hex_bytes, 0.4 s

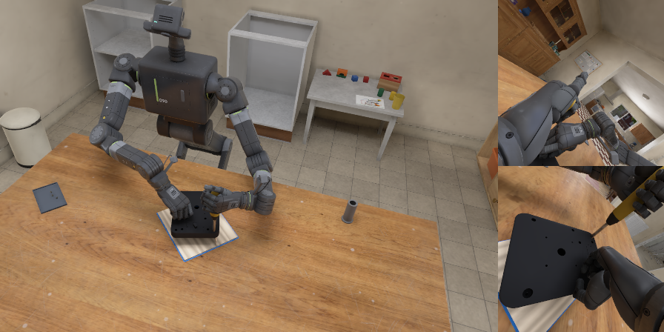R -179 1048 936, 1 100 -1, 86 -1 -51, 4, tips 17 33 106, 18 61 108, 6 44 74, -10 40 66, -21 39 59. L -97 856 894, -87 -14 47, 45 15 88, 0, tips 66 -95 80, 21 -41 76, 5 -39 74, -11 -36 72, -29 -45 74. Base. Camera 1126, 5 65 76, 100 -7 0

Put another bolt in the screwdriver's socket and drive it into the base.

800800800800800800EFA8008008008008008008008008008008008008008008007F18077FD800800800FE880080080080080B7F080180A7EE8028037F4800800800800800800
